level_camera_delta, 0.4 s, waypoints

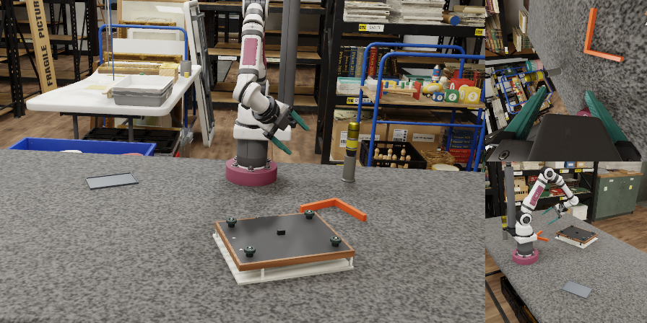R 161 402 1362, 58 62 52, -56 77 -29, 70. Camera 608, 1 33 94, 100 -4 0

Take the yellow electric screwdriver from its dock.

R531490534481472492500
